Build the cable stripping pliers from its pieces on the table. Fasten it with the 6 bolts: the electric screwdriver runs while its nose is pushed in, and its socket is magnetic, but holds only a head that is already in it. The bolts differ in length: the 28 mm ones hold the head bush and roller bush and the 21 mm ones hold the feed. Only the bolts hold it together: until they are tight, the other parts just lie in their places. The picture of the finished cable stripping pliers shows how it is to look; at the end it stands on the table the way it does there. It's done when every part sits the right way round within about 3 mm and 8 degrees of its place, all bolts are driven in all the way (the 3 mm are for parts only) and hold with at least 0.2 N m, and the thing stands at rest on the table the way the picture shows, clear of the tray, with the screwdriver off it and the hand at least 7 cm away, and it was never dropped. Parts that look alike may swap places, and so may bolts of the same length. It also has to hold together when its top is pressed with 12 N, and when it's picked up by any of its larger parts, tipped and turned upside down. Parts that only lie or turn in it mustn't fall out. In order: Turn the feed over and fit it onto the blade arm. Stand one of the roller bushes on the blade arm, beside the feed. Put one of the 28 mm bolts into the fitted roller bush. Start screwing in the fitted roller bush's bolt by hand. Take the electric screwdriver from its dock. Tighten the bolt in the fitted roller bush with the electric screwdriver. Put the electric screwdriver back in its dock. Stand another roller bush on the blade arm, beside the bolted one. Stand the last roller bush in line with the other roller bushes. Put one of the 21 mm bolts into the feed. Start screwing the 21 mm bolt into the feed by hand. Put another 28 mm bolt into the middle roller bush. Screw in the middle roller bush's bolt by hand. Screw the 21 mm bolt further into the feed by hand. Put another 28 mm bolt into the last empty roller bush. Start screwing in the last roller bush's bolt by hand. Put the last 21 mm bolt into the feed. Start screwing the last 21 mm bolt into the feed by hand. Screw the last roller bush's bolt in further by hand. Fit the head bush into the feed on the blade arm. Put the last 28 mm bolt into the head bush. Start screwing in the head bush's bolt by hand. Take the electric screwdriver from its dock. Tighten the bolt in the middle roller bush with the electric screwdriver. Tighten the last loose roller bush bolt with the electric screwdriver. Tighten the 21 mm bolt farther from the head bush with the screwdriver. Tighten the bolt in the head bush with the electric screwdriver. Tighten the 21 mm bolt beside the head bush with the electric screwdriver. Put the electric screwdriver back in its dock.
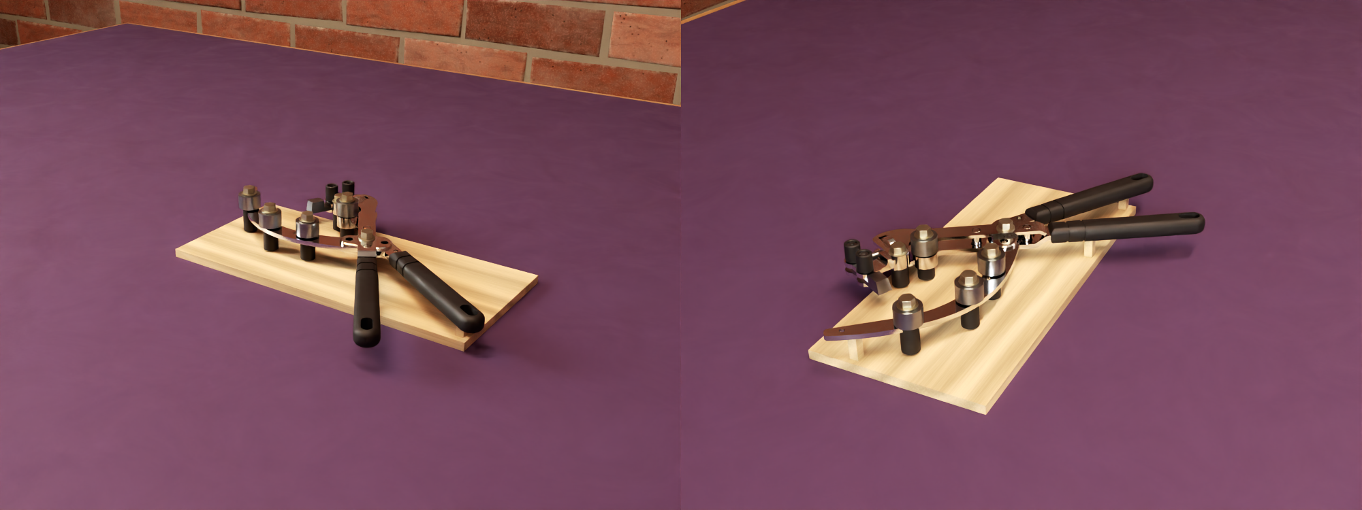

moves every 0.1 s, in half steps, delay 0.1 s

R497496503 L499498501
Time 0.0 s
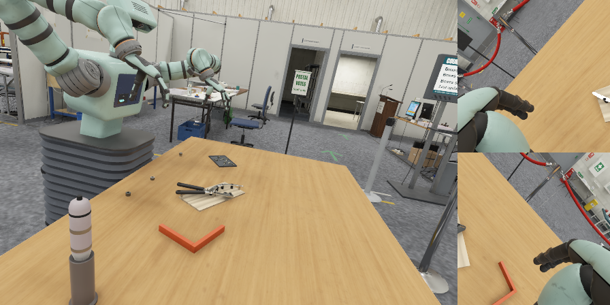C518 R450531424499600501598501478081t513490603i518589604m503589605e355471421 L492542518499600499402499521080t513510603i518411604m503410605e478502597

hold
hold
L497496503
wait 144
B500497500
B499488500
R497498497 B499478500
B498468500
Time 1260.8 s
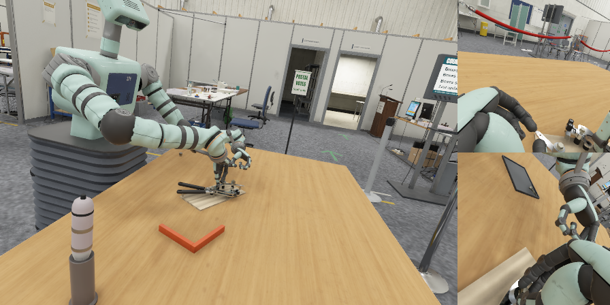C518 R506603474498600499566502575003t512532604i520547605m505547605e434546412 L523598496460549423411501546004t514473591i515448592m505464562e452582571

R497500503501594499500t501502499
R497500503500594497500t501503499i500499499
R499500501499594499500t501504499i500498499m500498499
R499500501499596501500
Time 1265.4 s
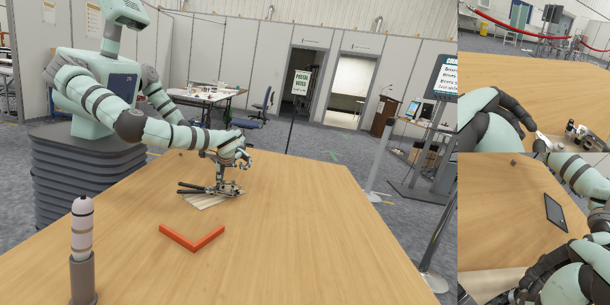C518 R506603475499600499515501599003t513531604i520547605m505546605e438548419 L523598496460549423411501546004t514473591i515448592m505464562e452582571

R497498500500584500500
R496498502500592500500
R496498502500594500500
R496498502500594500500
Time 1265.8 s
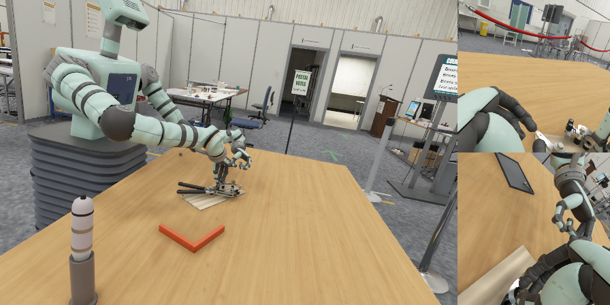C518 R506603474498600499571502571002t513532604i520546605m505545604e435543411 L523598496460549423411501546004t514473591i515448592m505464562e452582571

R496498504501594499500
R497498503500594497500
R497498503499596499500
R499498504500596500500
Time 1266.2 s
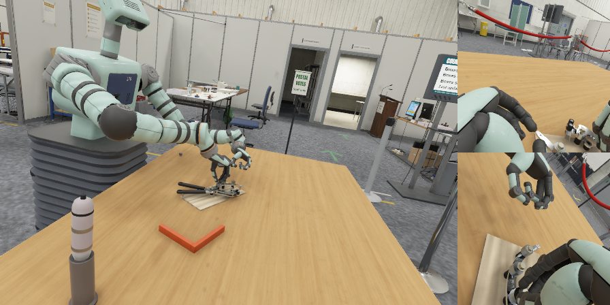C518 R505603474498600501600502506002t513532603i520546605m505546605e437547416 L523598496460549423411501546004t514473591i515448592m505464562e452582571

R500500503499594499500e533518564
R499498501497576500500
R497498503497554500500
R499498501497532500500
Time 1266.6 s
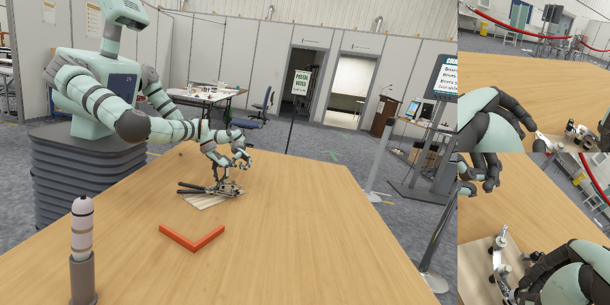C518 R505603474499600502585502447002t513532603i520546605m505546604e442550427 L523598496460549423411501546004t514473591i515448592m505464562e452582571

hold
hold
hold
Rt500501500
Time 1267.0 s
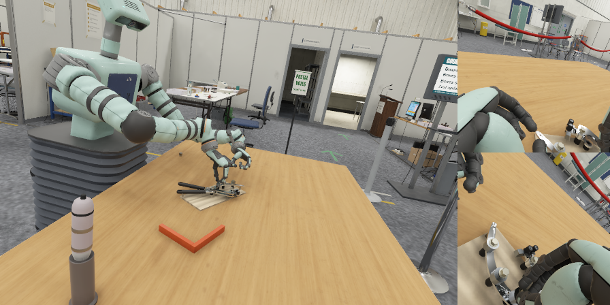C518 R505603474499600501579501439001t513532603i520546605m505546604e443550428 L523598496460549423411501546004t514473591i515448592m505464562e452582571

hold
Rt500498500i500502500m500502500
Rt500495501i500505501m500505501
Rt500494501i500506501m500507501
Rm500506501
